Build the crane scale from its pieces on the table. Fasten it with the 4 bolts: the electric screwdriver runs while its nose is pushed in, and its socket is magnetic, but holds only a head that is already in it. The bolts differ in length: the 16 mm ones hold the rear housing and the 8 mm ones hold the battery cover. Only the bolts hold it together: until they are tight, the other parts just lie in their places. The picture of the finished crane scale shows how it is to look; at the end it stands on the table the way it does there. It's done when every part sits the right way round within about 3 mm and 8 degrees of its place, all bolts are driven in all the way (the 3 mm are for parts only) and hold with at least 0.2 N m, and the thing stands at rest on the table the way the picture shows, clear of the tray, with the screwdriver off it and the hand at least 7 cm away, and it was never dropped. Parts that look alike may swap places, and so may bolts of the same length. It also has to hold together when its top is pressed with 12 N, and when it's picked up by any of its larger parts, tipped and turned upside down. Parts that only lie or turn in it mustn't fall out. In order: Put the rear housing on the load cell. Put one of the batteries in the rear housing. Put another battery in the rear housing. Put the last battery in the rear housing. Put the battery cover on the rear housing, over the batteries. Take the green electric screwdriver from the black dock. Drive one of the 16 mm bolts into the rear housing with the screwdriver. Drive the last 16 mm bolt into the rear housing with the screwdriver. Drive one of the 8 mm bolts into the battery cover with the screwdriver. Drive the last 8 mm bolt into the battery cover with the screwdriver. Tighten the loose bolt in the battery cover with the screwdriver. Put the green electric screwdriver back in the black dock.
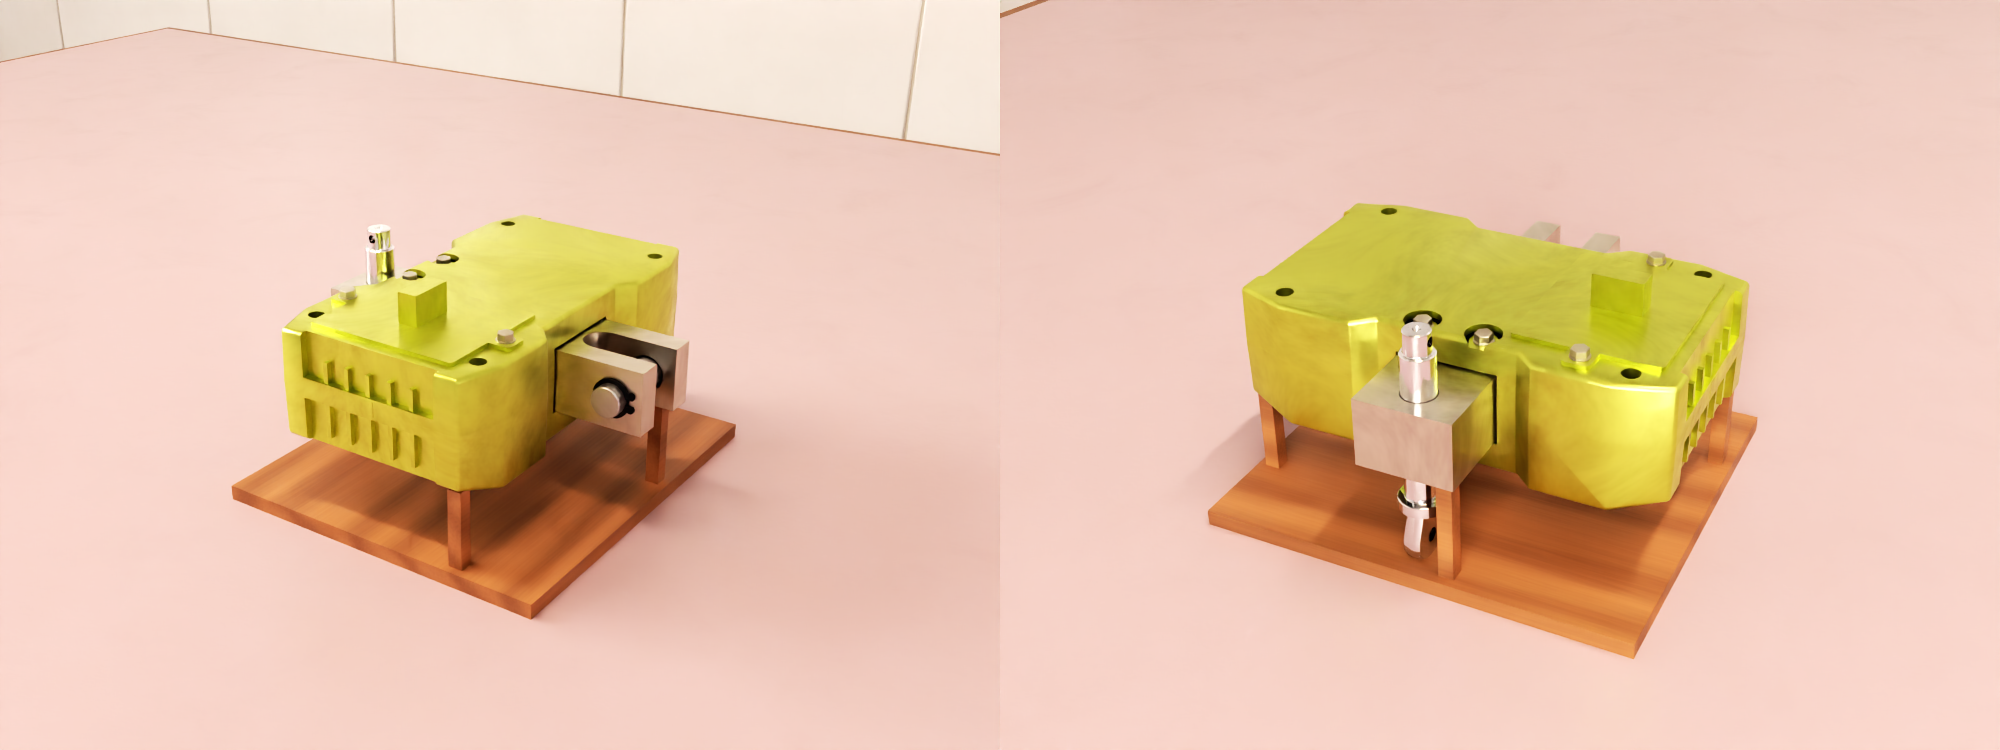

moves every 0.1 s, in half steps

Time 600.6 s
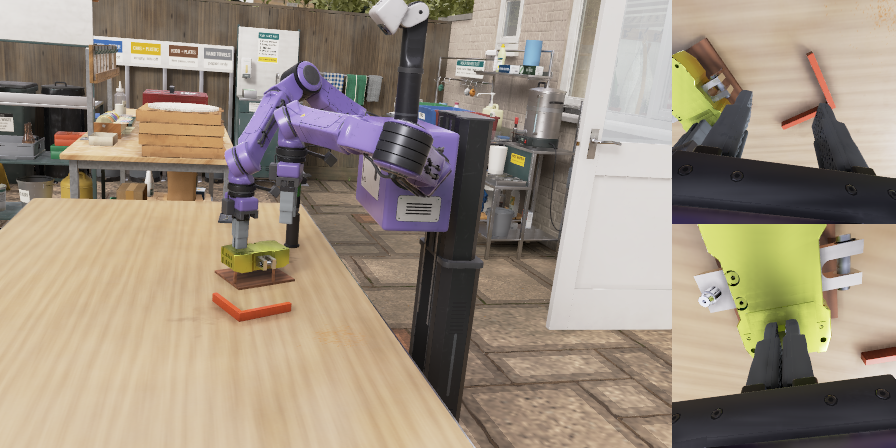C515 R450622628500600500557500418007e478519691 L479593594499600501498501400059e534539530

hold
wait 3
R500500500500500500515
hold
hold
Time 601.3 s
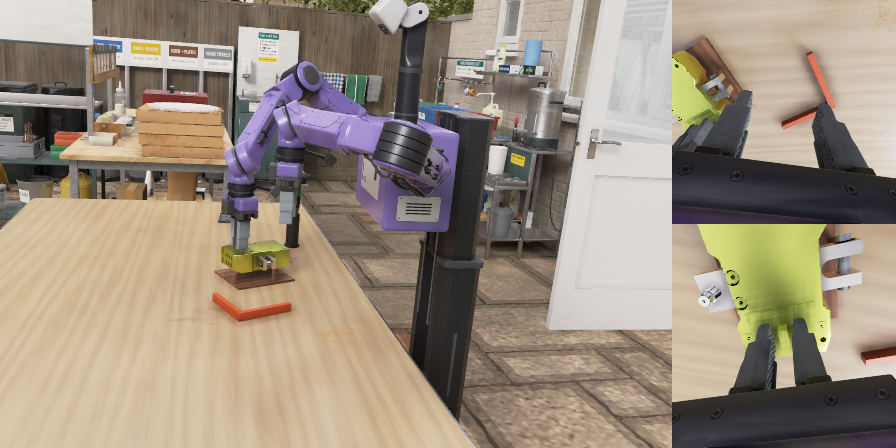C515 R450622628500600500557500418022e478519691 L479593594499600501498501400059e534539530

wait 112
R502496501 L499498504
R501478502 L498494522
R497458510 L495490546
R482448539498502499500 L491484579
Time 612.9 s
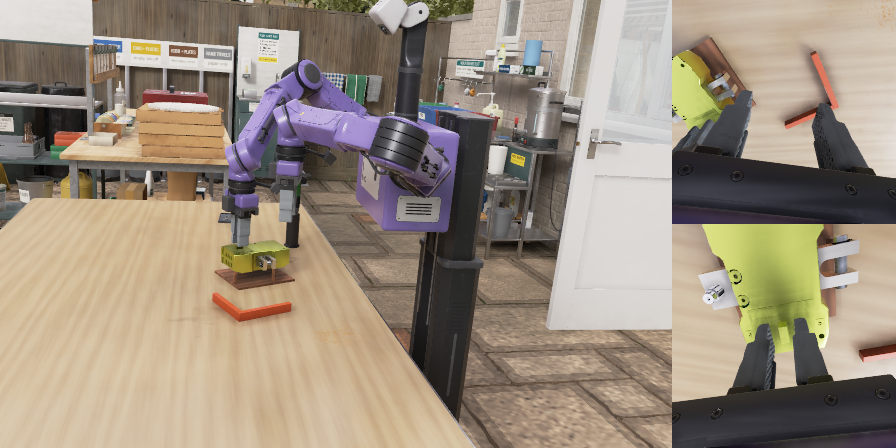C515 R450619628500600500557500418022e479517692 L479592597499600501498501400059e532537532

R468452572498504499540 L488478605e421448556
R457468602500506500540 L485474619500502500500
R454486613500508500540 L484474625
R453500615501508498540e490492583 L484474623e424454588
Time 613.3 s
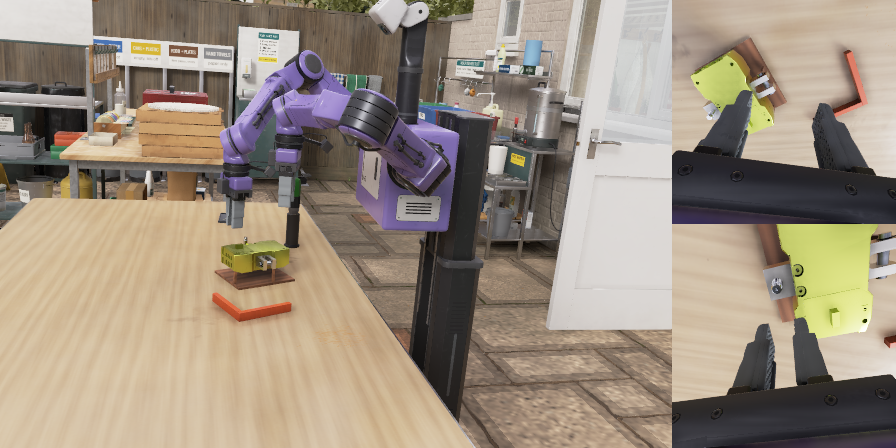C515 R444612643500600499555499416022e479512705 L476588617499600500498500400059e517526544

R452504613501508498540 L484472623
R449508614502508501540 L484472625e435466598
R449510616502508501532 L484472625502502501500
R449510616502508501500e495508574 L486474625e450474606
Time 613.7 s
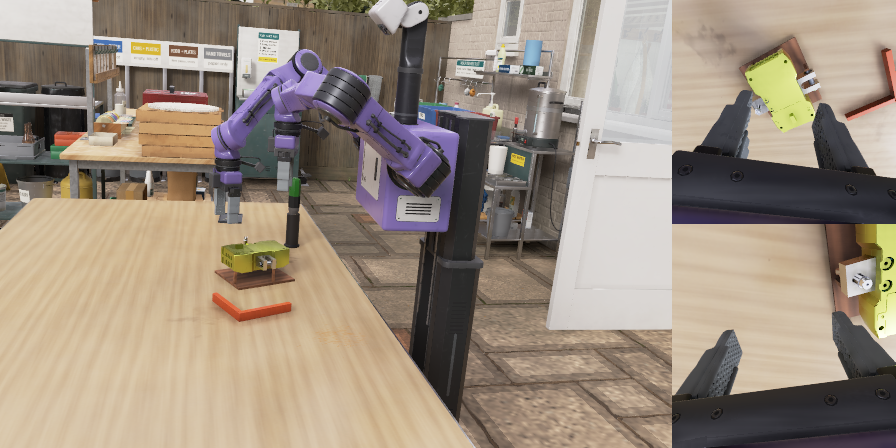C515 R434613664500600499550499414094e477511719 L473583639500600500497500400059e505519562

R451510617502508501500 L484472625
R451510617500508500500 L484474625e465486611
R451510617500508500500 L484476625
R449508614500508500500 L486482625504502501500e476500614
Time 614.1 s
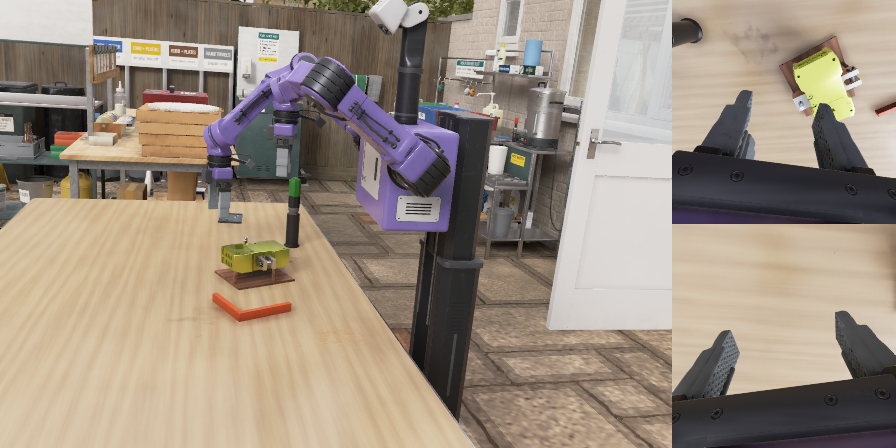C515 R425615685500600499546499411094e477514733 L470578662500600500497500400059e498516583

R449508614502508501500 L484488623
R450510612502508501500 L486500611e484514604
R450510612502508501500e501528552 L487510594
R452512613502508501500 L491524564
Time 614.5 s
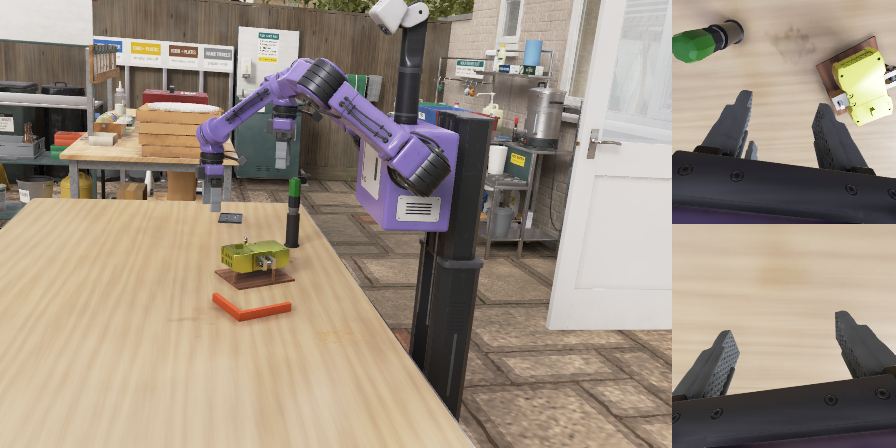C515 R416617706500600499542499409094e477518743 L468578682500600500496500400059e495517603

R451514615500508500500 L495530538
R452516613502508501500 L497522516
R451520609502508501500 L499510504
R459532594502506501500e488546528
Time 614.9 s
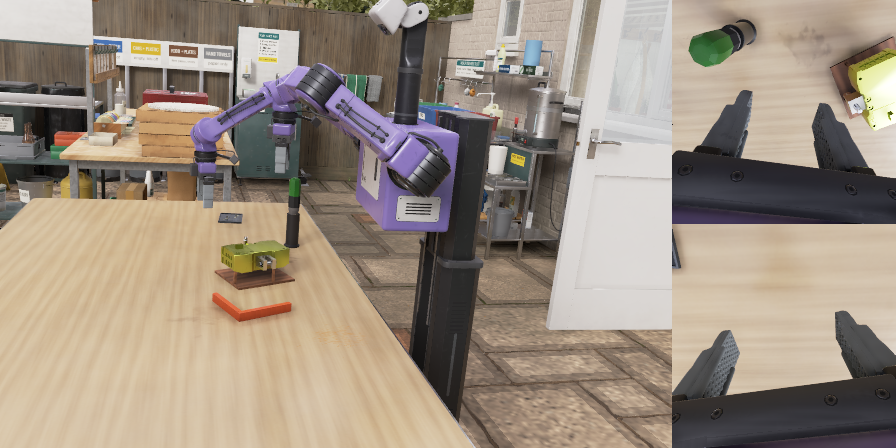C515 R407620726501600499537499407094e476525750 L467582687499600501496501400059e494519607

R466540578
R478544552500502500500
R488540528
R496526507501502502500
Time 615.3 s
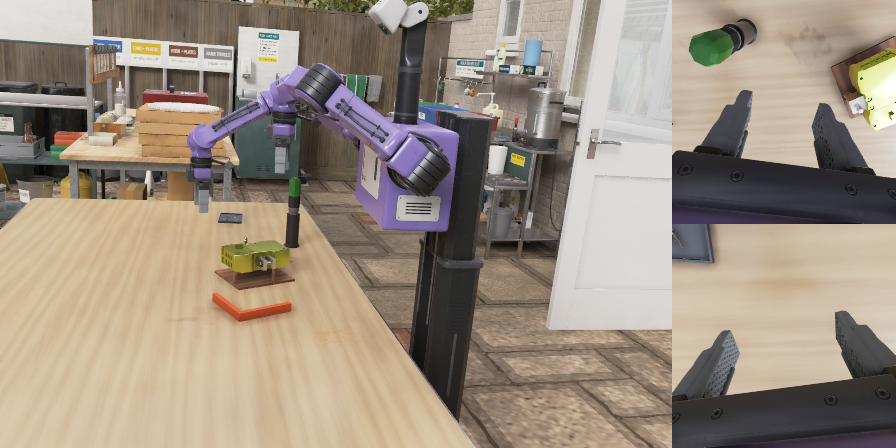C515 R402627738501600499535499406094e474533753 L467582687499600501496501400059e494519607

R498510499
hold
R500498500500500500500
hold
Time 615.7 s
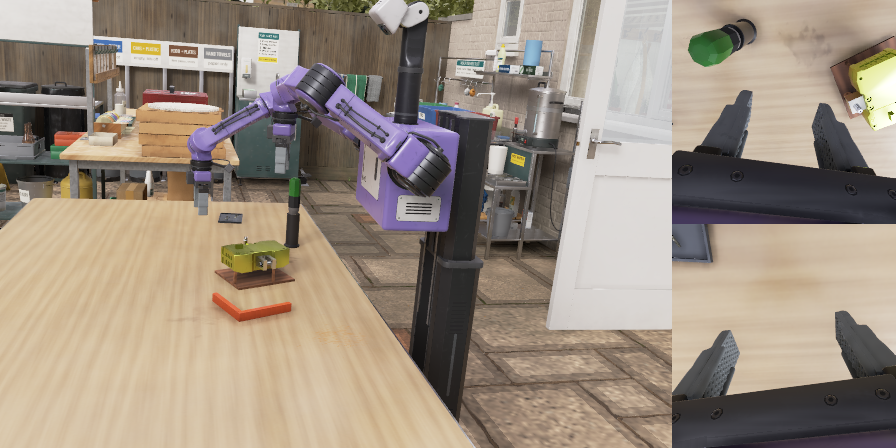C515 R402629738500600500535500406094e474533753 L467582687499600501496501400059e494519607

hold
hold
B500500498
R506500508500502500500 L503500505500502500500 B500500488
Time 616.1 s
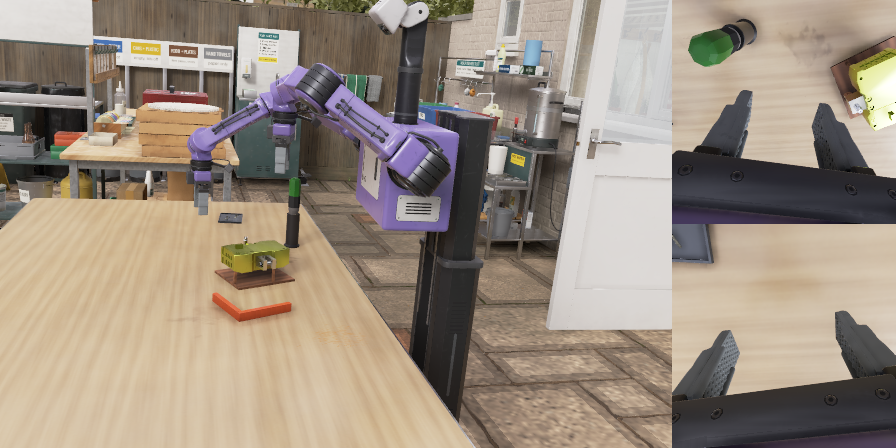C515 R402629738500600500535500406094e474533753 L467582687499600501495501400059e494519607

R516500532500506500500 L507500519500506500500 B500500470
R533500564500512500500 L513500539500512500500 B500500452
R548500585500514500500 L520500552498516499500e504514543 B500500442
R550500576498514499500 L521500548498514501500 B500500440
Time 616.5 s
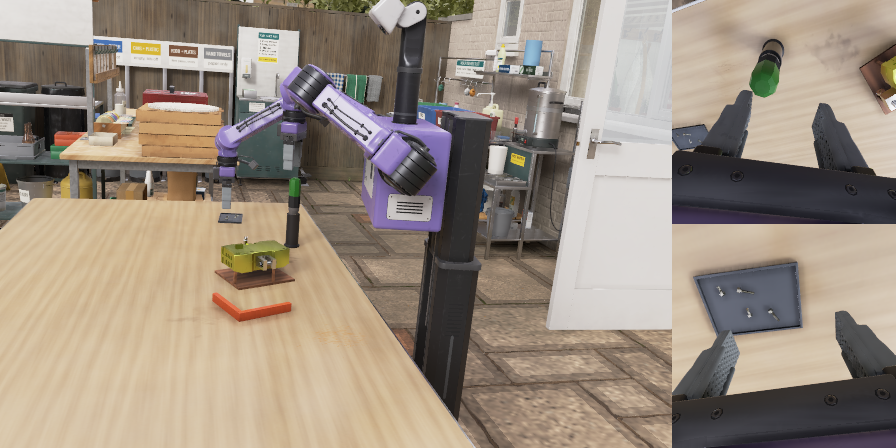C515 R422629769500600500515500401094e490531767 L475582706500600501474501403059e489520620

R535500544 L515498527499508502500 B500500447
R506498502500502500500 L501498498502500501500 B501500461
R470496462502494501500 L485498475502494499500 B501500481
R442498435502488499500 L471500456502488499500
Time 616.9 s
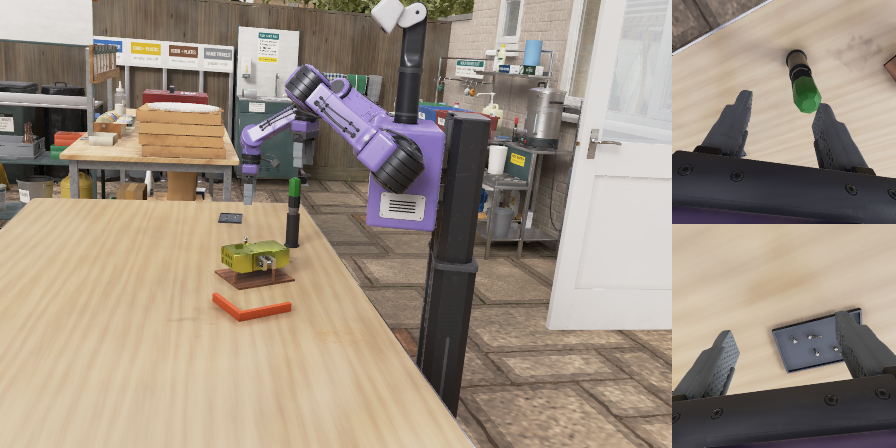C515 R433628782500600499505499400094e506531777 L480582714500600501465501406059e485521631

R436500429501484498500 L469500455500486500500e485492460
R452500444500488500500 L479500465500488500500
R474500469499492502500 L491500481
R489500486 L498500493500496500500
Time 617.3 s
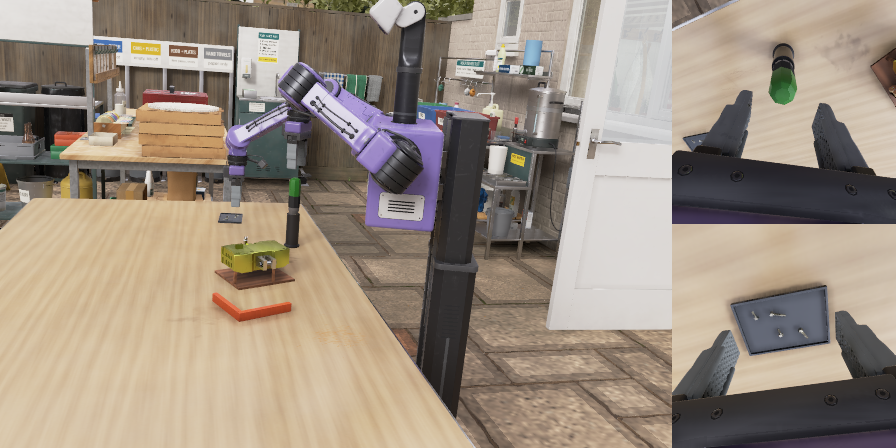C515 R425629773500600500512500401094e498533770 L476582708500600502472501404059e483520625

hold
R499498498500500500500
hold
hold
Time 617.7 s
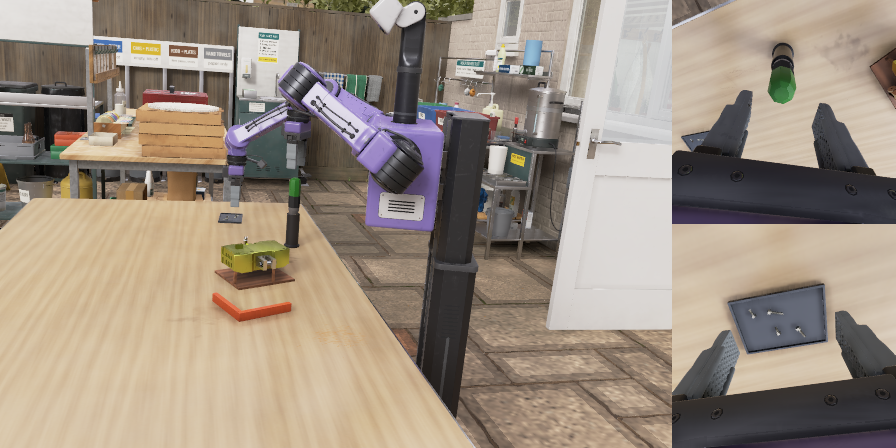C515 R424629772500600499512499401094e497533770 L476582708500600502473501404059e483519624

R500500500
hold
R500500500
hold
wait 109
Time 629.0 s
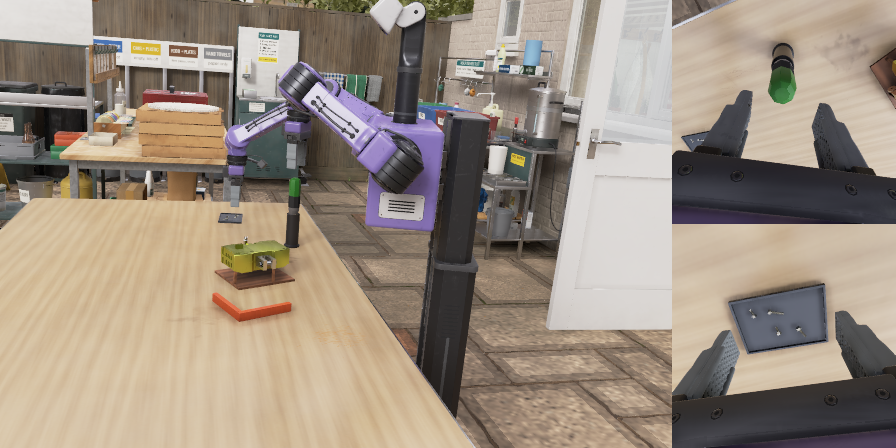C515 R424629772500600499512499401094e497533770 L476582708500600501472501404059e483519624

R501500498500500500460
R501502498500490500460 L502516501500506500500
R499506498500478500460 L501534502500512500500
R497512495499460502460 L503556503500514500500
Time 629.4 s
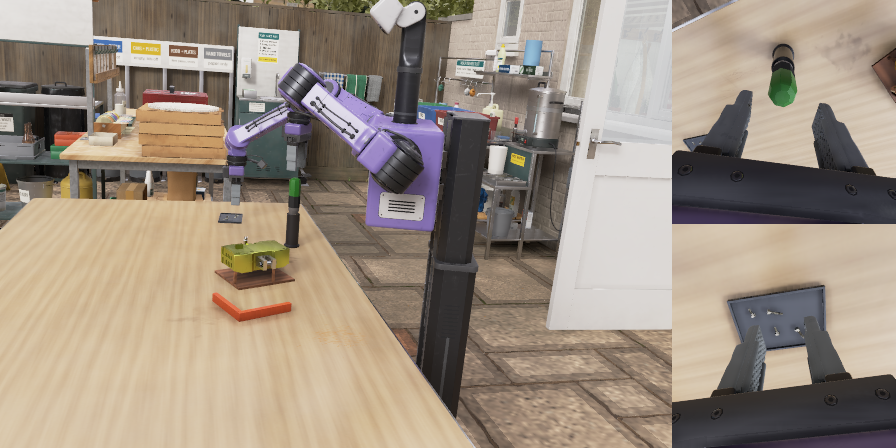C515 R424629772500600499518499402033e497533770 L476584708500600501469501405059e482521624

R495516494499446502475 L501568502500512500500e483532507
R496516493499436504500 L500572500
R497516495499432504500 L501570498
R497514495499430504500 L501560498e486528504
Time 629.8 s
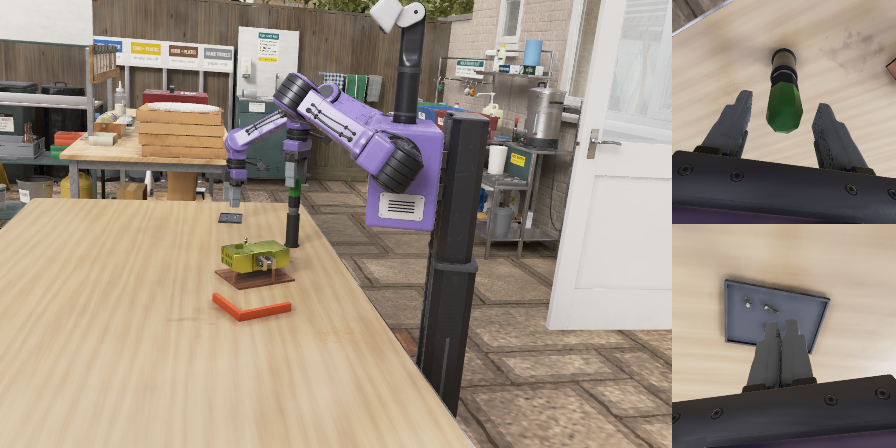C515 R423632772499600499552499415006e497536772 L476597709500600501464501407059e480526626

R497516495499430502500 L500550500
R497514495498432501500 L500540500
R497516495498434501500 L500534500500500500460
R497514495498440501500 L502522501500500500460
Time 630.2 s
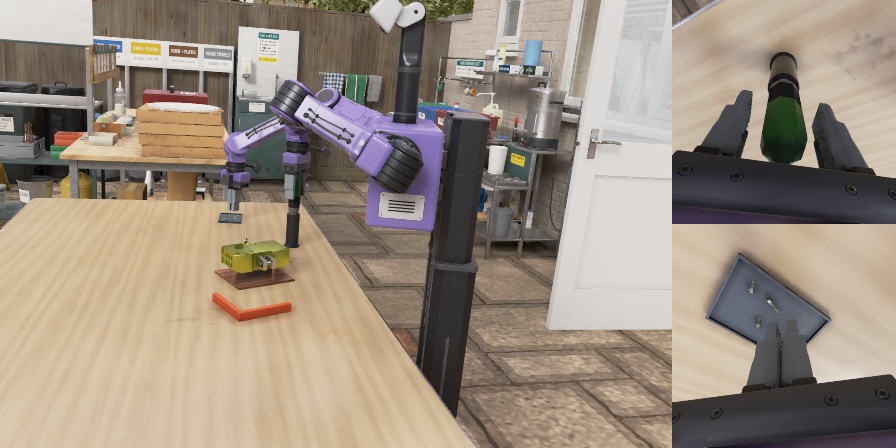C515 R423635771499600497583499444006e498540774 L476605709500600501464501407054e478530627

R499514496498446501500e502524509 L502512501500500500460
R501514498499458502500 L501504498500500500490
R500512500499468502500 L500504500500500500490
R500506500500482500500 L500504500500500500490
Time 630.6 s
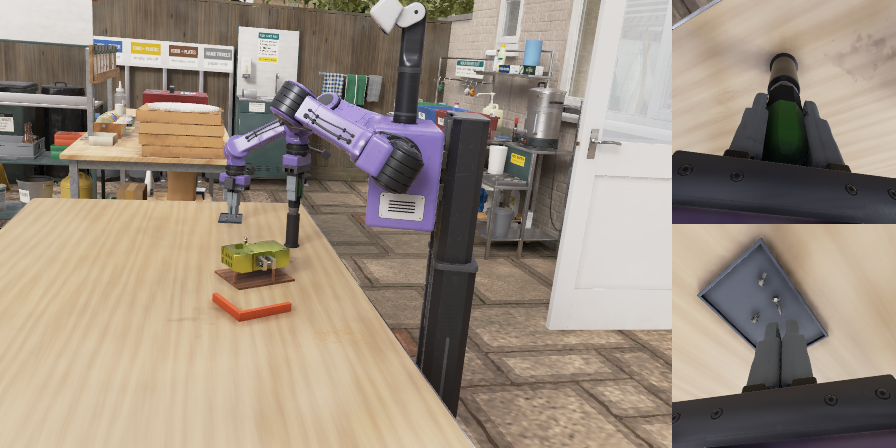C515 R423637771499600495596500471006e498544775 L476606709500600501464501407032e478530627

hold
hold
hold
hold
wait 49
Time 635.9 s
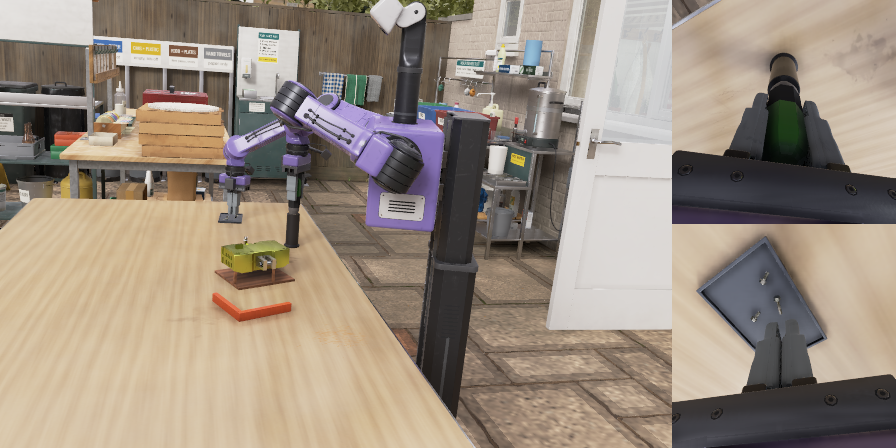C515 R423637771499600495597499474006e497544775 L476606709500600501464501407032e478530627

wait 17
R501502504
R502504507
R501506511
R501508511
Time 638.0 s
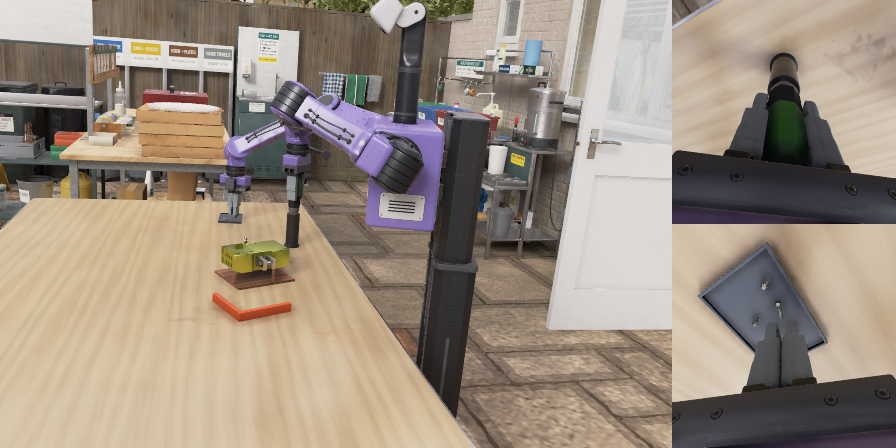C515 R423638772499600495597499474006e498544775 L476606709500600501464501407032e478530627

R502508509
R502510507
R503510505
R501512504
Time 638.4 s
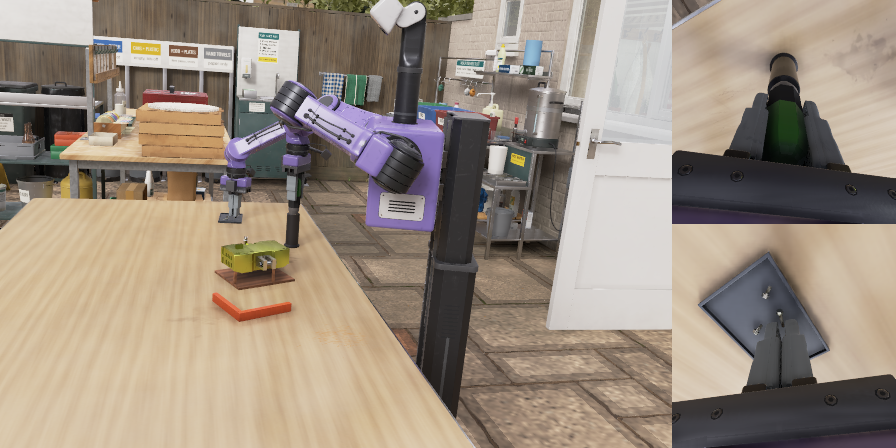C515 R423640773499600495597499474006e498545776 L476606709500600501464501407032e478530627

R499512502
R500512500
R500510500
R500510500
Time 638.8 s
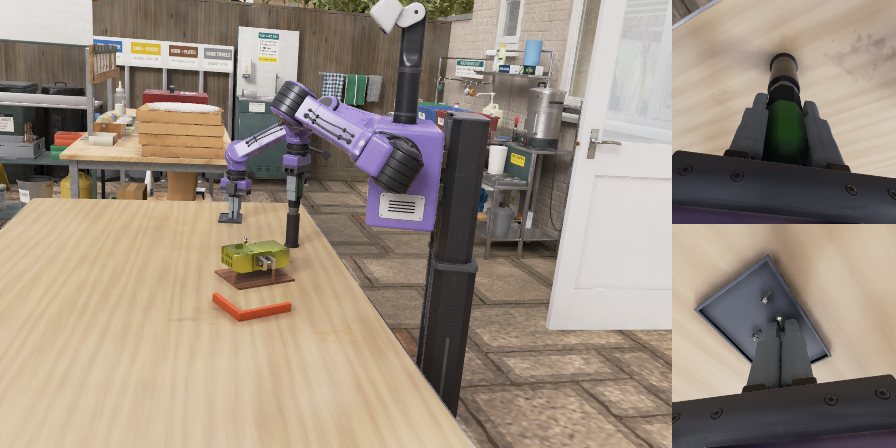C515 R423642774499600495597499474006e497546776 L476606709500600501464501407032e478530627

R500508500
R500508500
R500500500 L500500500
hold
hold
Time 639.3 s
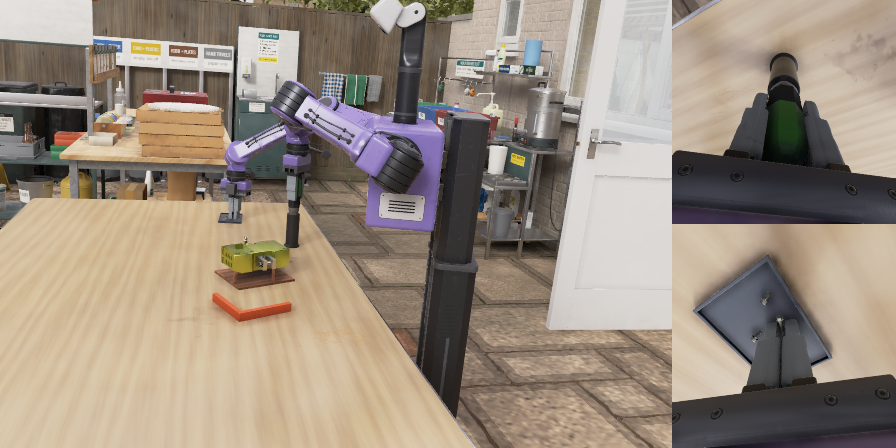C515 R423642774499600496597499474006e497547775 L476606709500600501464501407032e478530627

hold
hold
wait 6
R500500500500500500497
hold
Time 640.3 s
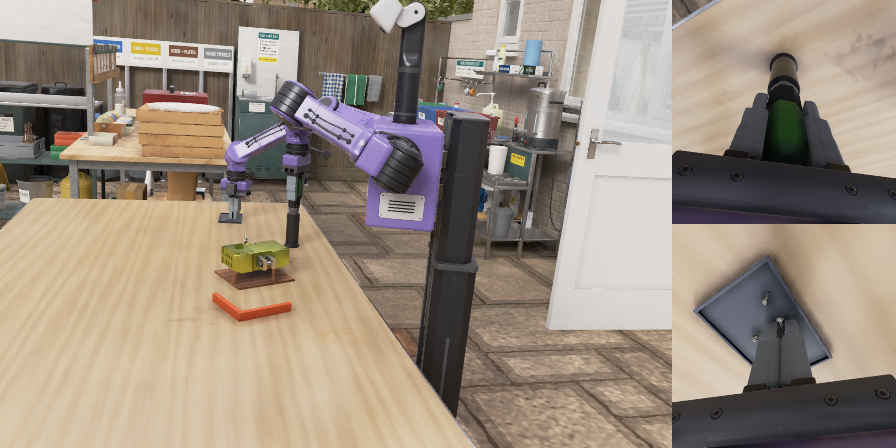C515 R423642774499600495597499474002e497547775 L476606709500600501464501407032e478530627

hold
hold
hold
hold
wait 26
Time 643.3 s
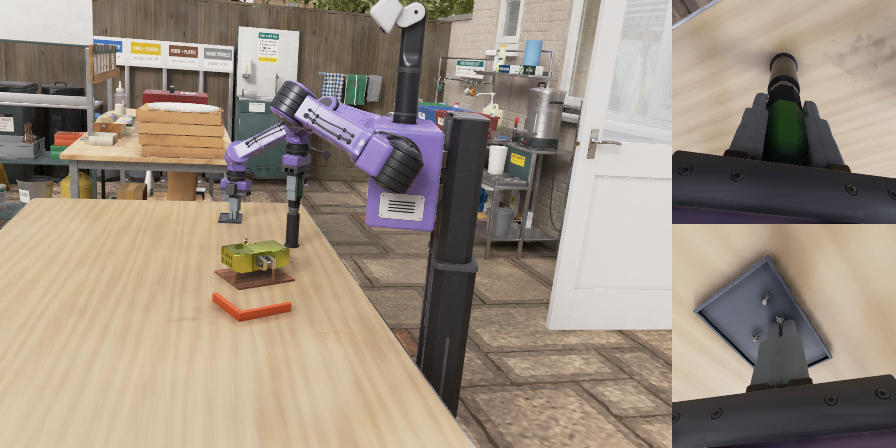C515 R423642774499600495597499474002e497547775 L476606709500600501464501407032e478530627

hold
hold
hold
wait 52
R500496500500502500500 L500494500500500500504
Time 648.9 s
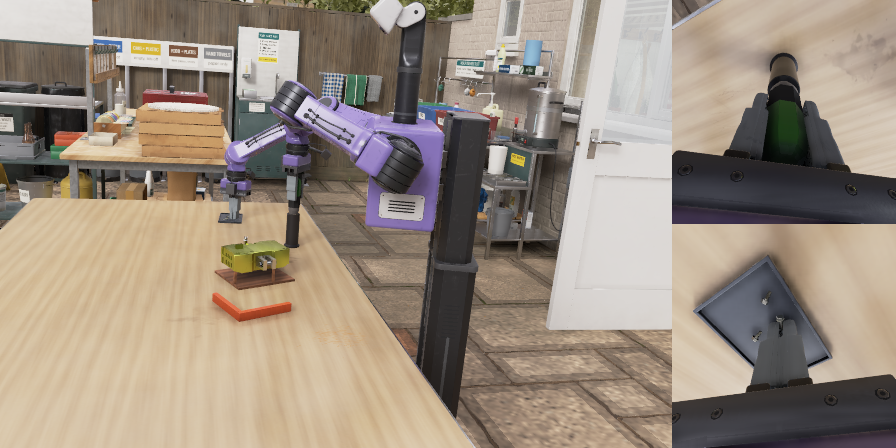C515 R423642774499600495597499474002e497547775 L476606709500600501464501407032e478530627

R500478500502506501500 L500478500
R502460492507516498500 L500456500
R508446473514534494500 L500438500
R514444454522552490500 L502432499e511476493
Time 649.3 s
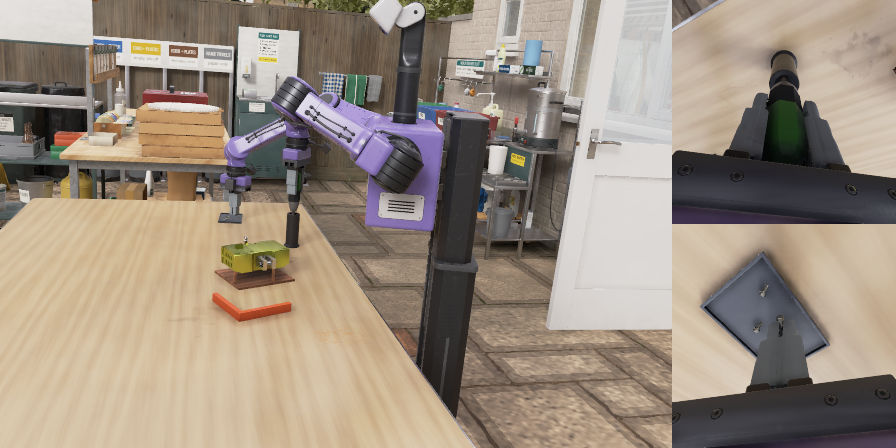C515 R424637772500600499594499465002e497542774 L476600709500600501464501407032e480527626

R518454441525564485500 L502432499
R521464435526568483500 L501432498
R523476432523570478500 L498432499
R524480432522570475500 L500432500e512476495
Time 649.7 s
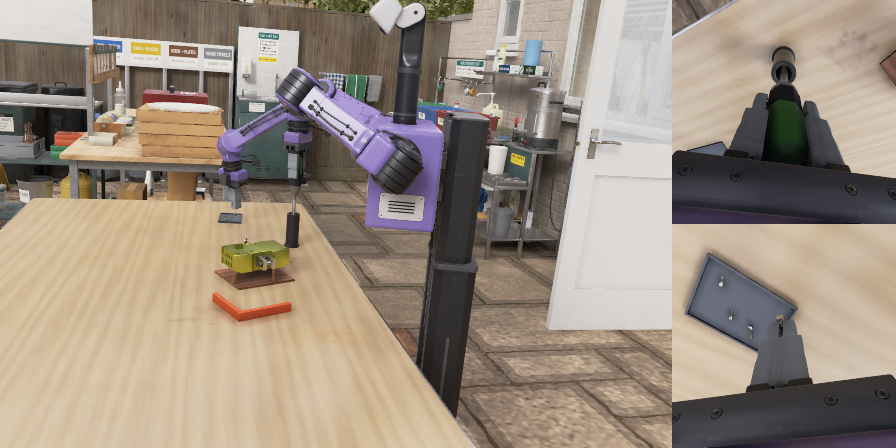C515 R428629761513598512572499430002e492532763 L476588709500600501464501407032e482522625

R524484432518570474500 L500430500
R524486432517568472500e459512434 L493430494
R524488434513568470500 L474430476500498500500
R522488433509568469500 L450434458
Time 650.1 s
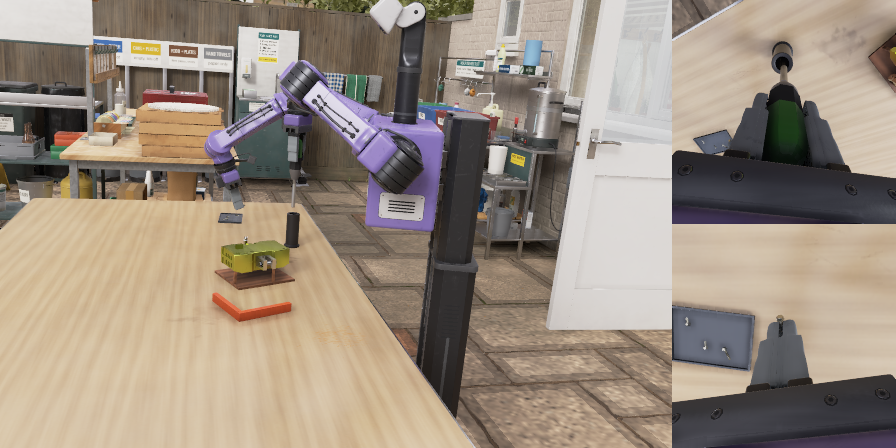C515 R432626748535593512535499406002e484533750 L475576707500600501465501406032e484518623

R521488431505570468500 L428446441500496500500e490490451
R519490429503570470500 L414460431
R519488429499570468500 L410474425500496500500
R519488430497568470500 L408480424e481510446
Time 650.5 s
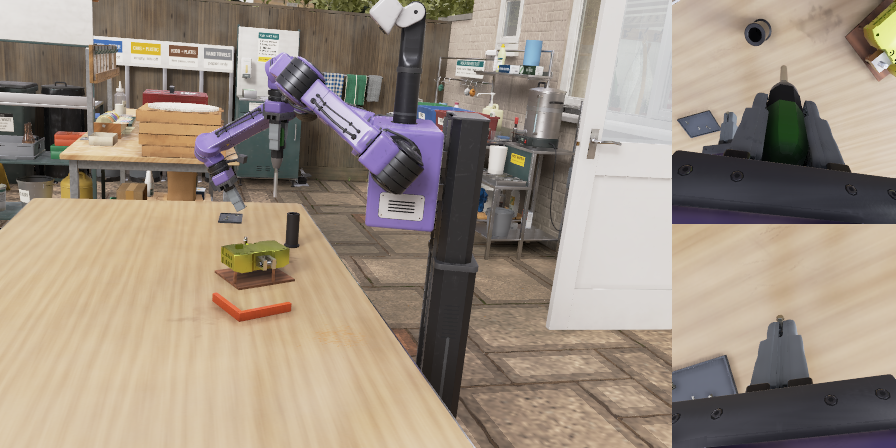C515 R435624735554584495492499400002e479539743 L460568696500600502466501406032e482517614

R518488432493568469500 L408486424500496500500
R517488430488568469500 L408490424500496500500
R513488429486570471500 L408498424
R512484426483570474500 L413506428498496501500e483524466
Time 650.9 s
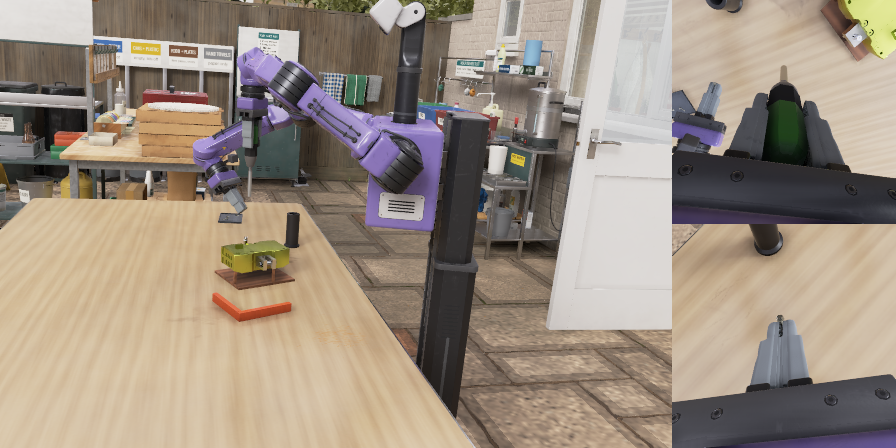C515 R438621722560572466451500413002e478543744 L443566682500600502469502405032e479519605

R510484426480570475500 L425516438
R508484425475570478500 L441524451
R505484426474572482500 L464530468500498500500
R503484426472572483500 L482530484
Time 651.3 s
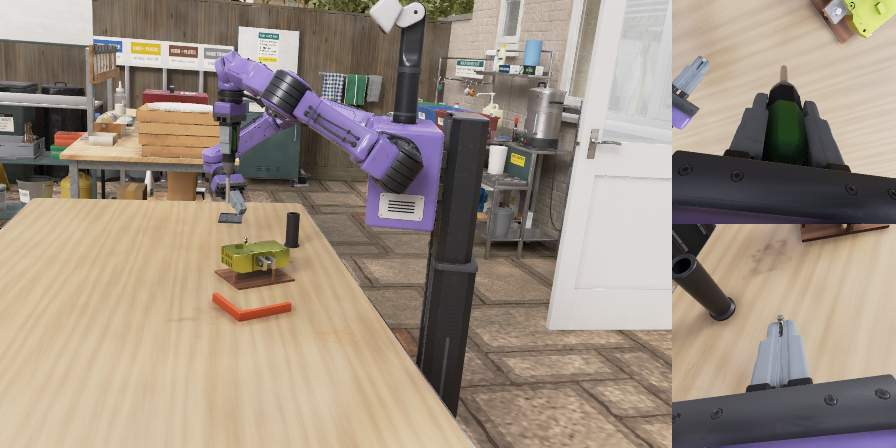C515 R439619708548557433419500442002e482541751 L432570672500600501470501405032e476524601

R501484427470570487500 L493518494
R499484427470570489500
R497486426469570493500
R494486423470570497500
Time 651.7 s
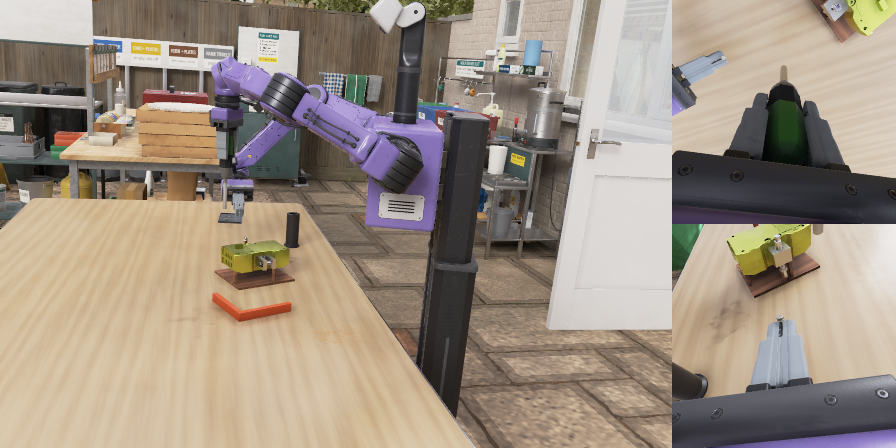C515 R438616695517540410402500481002e488537761 L431573671500600501470501405032e475525600

R492490421468570501500
R487492423470568503500
R486496429474562505500
R485500439480552504500
